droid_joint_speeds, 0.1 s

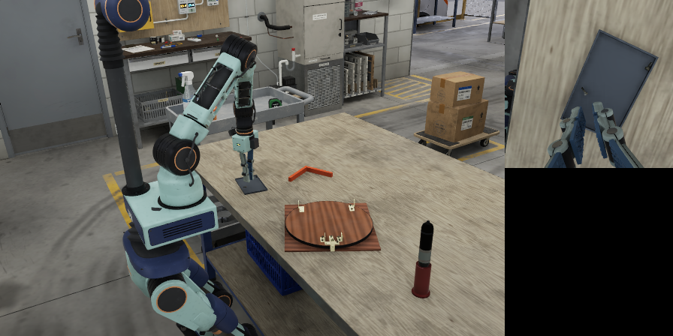R joints -12 43 36 110 -39 40 -49, 388 297 820, 1 0 -100, 87 50 1, 14. Torso joints 331. Base. Camera -314 -1274 1635, 38 83 -41, 90 -44 -6

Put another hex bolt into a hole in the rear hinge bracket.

[-0.03, 0.08, 0.15, -0.03, -0.17, 0.09, -0.56, 0.90, 0.000, 0.000, 0.000, 0.00]
